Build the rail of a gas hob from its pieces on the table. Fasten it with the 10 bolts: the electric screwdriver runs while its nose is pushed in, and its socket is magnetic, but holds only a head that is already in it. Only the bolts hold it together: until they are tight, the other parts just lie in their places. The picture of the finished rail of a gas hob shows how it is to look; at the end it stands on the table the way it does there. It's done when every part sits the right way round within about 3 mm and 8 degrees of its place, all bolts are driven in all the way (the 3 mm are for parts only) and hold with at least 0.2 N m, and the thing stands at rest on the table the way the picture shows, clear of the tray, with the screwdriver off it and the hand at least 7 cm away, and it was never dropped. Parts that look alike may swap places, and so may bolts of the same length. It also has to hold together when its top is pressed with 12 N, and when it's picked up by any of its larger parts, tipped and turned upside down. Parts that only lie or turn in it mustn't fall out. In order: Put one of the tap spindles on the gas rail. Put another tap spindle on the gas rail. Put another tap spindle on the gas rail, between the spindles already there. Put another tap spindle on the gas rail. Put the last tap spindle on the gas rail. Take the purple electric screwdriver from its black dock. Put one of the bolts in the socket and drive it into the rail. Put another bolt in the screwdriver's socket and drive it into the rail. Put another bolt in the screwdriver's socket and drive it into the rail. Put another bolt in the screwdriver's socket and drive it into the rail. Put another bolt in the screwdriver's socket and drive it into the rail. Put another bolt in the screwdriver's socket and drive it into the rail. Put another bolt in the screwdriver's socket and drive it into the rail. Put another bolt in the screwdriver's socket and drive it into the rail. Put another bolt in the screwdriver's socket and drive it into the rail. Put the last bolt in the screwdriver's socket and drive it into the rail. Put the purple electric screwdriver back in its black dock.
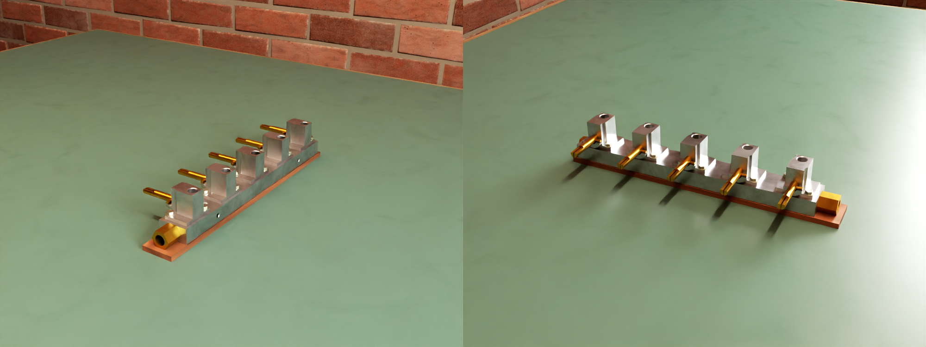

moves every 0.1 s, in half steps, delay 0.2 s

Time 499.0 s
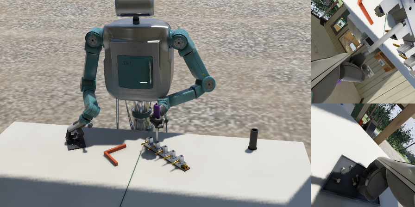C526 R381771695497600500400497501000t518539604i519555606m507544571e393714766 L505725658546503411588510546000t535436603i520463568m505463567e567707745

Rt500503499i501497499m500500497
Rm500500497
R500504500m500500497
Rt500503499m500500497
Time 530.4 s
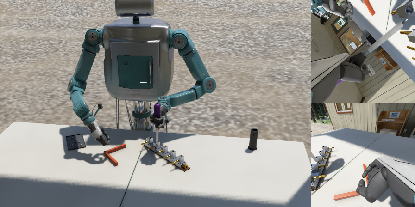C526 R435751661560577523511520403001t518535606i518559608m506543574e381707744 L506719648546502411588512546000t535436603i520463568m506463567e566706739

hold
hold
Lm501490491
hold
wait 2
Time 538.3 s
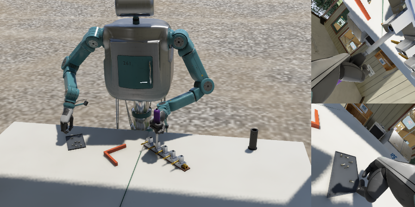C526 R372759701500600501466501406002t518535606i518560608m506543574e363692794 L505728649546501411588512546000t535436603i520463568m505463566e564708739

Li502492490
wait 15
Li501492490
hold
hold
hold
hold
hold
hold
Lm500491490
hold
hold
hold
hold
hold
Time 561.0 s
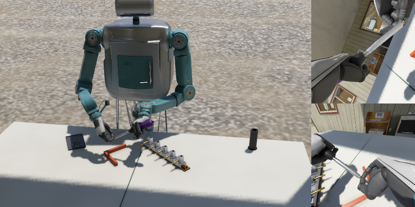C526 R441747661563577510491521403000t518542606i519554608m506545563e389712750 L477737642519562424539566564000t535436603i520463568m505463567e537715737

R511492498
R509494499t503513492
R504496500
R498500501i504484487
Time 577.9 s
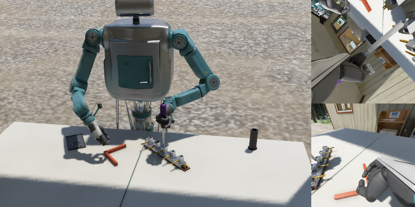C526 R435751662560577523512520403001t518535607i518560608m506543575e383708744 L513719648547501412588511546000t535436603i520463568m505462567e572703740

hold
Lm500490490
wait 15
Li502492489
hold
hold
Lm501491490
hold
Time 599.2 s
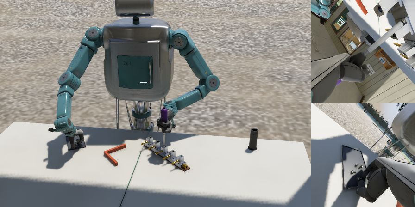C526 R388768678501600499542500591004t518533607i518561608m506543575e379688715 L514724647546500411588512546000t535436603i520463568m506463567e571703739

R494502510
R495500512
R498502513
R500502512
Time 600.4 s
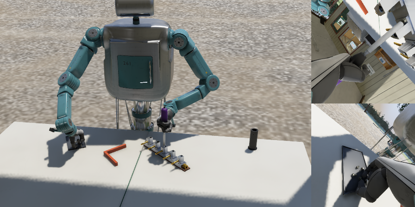C526 R388769681501600499541501591004t518533607i518561608m506543575e377690718 L514724647546500411588512546000t535436603i520463568m505463567e571703739

hold
R500504500t500501499i500499499
R500510500t500504498i500497498m500500498
R500512500t501506498i501495498m500500497
R500508500t501505498i501495498m500500497
Rm500500497
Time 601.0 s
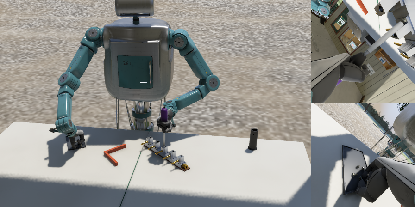C526 R388770681501600499541500591002t518534606i518560607m506543574e378690718 L514724647546500411588512546000t535436603i520463568m505463567e571703739

Rm500500497
Rt500501501i500500501m500500497
Rt500500501m500500497 Lm500490491
Rt500501500i500499501m500500497
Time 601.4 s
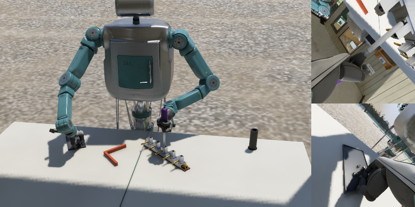C526 R388771681500600499541501591000t518539604i519555605m507543570e379690717 L514724647546500411588512546000t535436603i520463568m505463567e571703739

Rt500502499m500500497
Rm500500497
Rt500503499i500497500
Rm500501498
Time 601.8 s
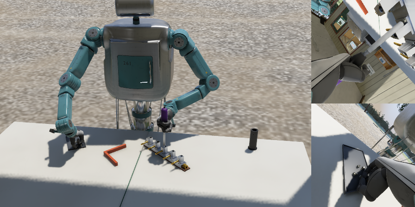C526 R388771681500600499541501591000t518539604i519554605m507543566e379690717 L514724647546500411588512546000t535436603i520463568m505463567e571703739

R500502500
Rt500504499m500501499
Rm500501499
hold
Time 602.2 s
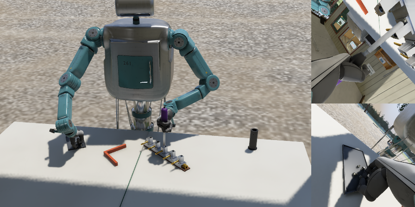C526 R388771681500600499541500591000t518539605i519554606m507544564e379690717 L514724647546500411588512546000t535436603i520463568m505463567e571703739

Ri500497499
hold
Re510514508
hold
R501504502t500504498i501496499 Li502492490
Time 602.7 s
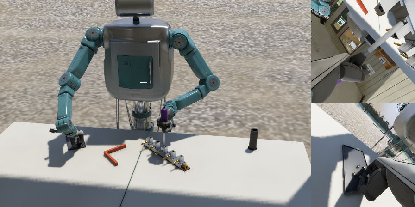C526 R388771681500600499541500591000t518539605i519554606m507545563e379690717 L514724647546500411588512546000t535436603i520463568m505463567e571703739

hold
Lm500490490
hold
hold
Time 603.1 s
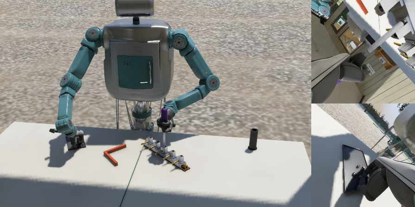C526 R388771681501600499541500591000t518539605i520554606m507545563e380692718 L514724647546500411588512546000t535436603i520463568m505463567e571703739

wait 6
Lm501490490
hold
Li501492489
Ri500496498
hold
hold
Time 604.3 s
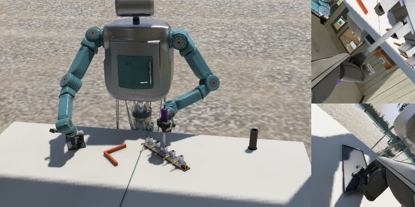C526 R388771681501600499541500591000t518539605i520554606m507545563e380692718 L514724647546500411588512546000t535436603i520463568m506463567e571703739

hold
L500498500503500501500
Lm500490490
L500500500
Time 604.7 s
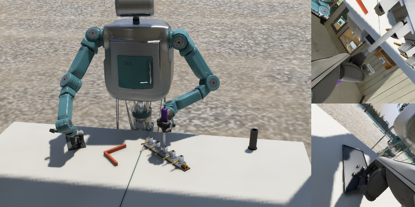C526 R388771681501600499541500591000t518539605i519554606m507545563e380692718 L514724647546500411588512546000t535436603i520463568m506463567e571703739

hold
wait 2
Rt500504499
hold
hold
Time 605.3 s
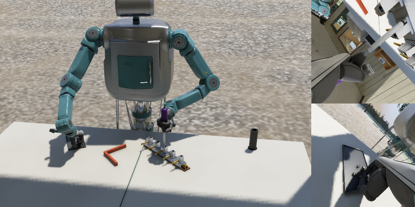C526 R388771681501600499541500591000t518539605i519554606m507545563e380692718 L514724647546501411588511546000t535436603i520463568m506463567e572703739

hold
hold
hold
hold
Lm500490490
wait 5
L500496500
R498500501 L500488500
R498494501 L497480499501500502500
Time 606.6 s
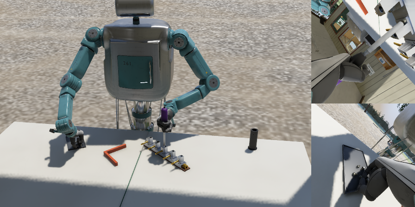C526 R388771681501600499541500591000t518539605i519554606m507545563e380692718 L514724647546501411588512546000t535436603i520463568m505463567e572703739

R498482501 L491470501502500508500
R503470501498504501500i501495497 L481470499505500516500
R506464499499512505500 L463488496509498527500
R514468496499524510500 L447508492513498539500
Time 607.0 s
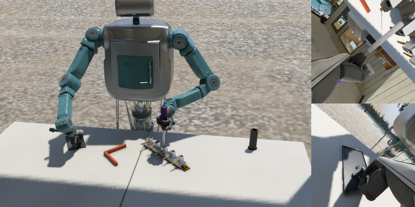C526 R388769681500600499541501591000t518540605i519554607m507545563e378692719 L514720647546502411588513546000t535436603i520463568m505463567e572703739

R523478491497538515500 L438522490514498547500
R531488489497548518500 L437530491516498551500
R537492488497554518500 L435534492516498551500e438524493
R539492487498558517500 L434534490514496552500
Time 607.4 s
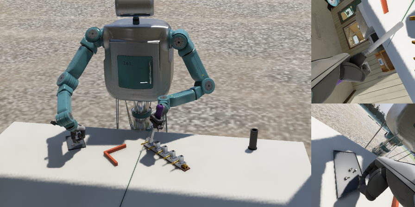C526 R391762680493600498556506583000t518540605i519554607m507545563e374692723 L503722646544521413581532549000t535436603i520463568m505463567e563708739

R539494487500558516500 L434534486515494554500
R536496486499558514500 L433534488515494554500
R534496487498560513500 L438532493513496550500
R533496485499560510500 L450528497511496542500
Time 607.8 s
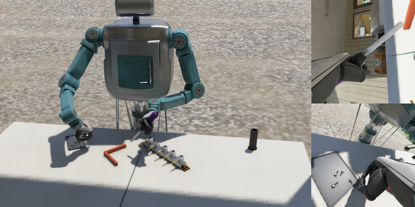C526 R398761677479598503583516553000t518540605i519554607m507545563e376695725 L489731643534546418562554556000t535436603i520463568m505463567e548713738

R533494485501560506500 L469516499509496527500
R532492483503560505500 L484506500506498515500
R532494483502560503500 L491502501502500508500
R532494483503562501500 L495502499500500504500
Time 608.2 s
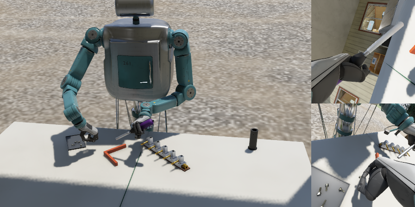C526 R406759674475596513596523512000t518540605i519554607m507545563e377698728 L478737642521560423542566563000t535436603i520463568m505463567e537715738

R530494484503562498500 L497500499
R529496486502560496500
R529496486503560494500
R529496486504560491500
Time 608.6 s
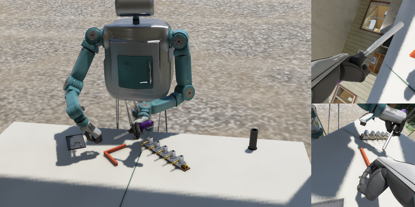C526 R413758671483595526592525469000t518540605i519554607m507545563e380701731 L477738642519561424539567563000t535436603i520463568m505463567e536715737

R527496487506558490500
R526498489506558487500 Li501492490
R528496488504558484500
R531494489503558482500
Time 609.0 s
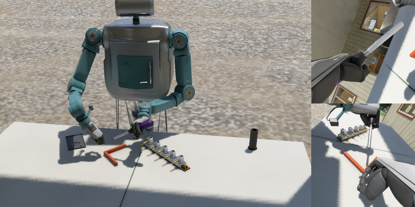C526 R420757668502594533571522433000t518540605i519554607m507545563e383705736 L477737642519561424539567563000t535436603i520463568m505463567e536715737

R529494490505556481500
R528496488506556478500
R528496488506556475500
R528496488506554475500
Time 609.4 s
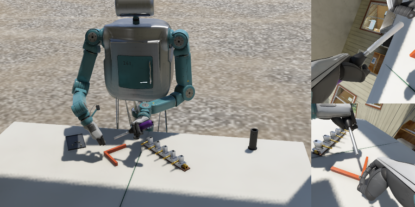C526 R427756665528591530539518410000t518540605i519554607m507545563e387709743 L477737642519561423539567563000t535436603i520463568m505463567e536715737

R526496489505550474500e523512531
R527494491503540477500i501494496e503506524
R526492494503524485500t500503499e497502511
R523488496500512493500
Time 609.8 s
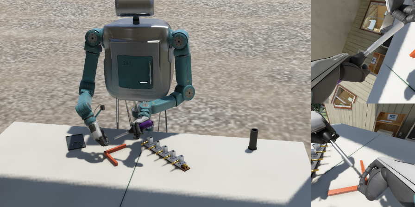C526 R434754662555582517504518402000t518540605i519554607m507545563e394713750 L477737642519561424539567563000t535436603i520463568m505463567e536715737

R519490496501508497500e502500499
R512494497501504497500
R508496498499502498500e489498497
R504496500499502498500
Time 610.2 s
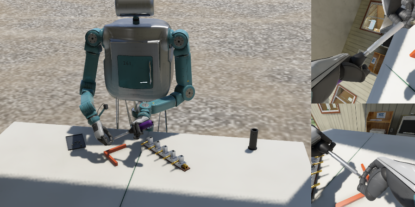C526 R439752661563577511492520402000t518540606i519553607m507545563e394713751 L477737642519561423539567563000t535436603i520463568m505463567e536715737

hold
R500500500
hold
hold
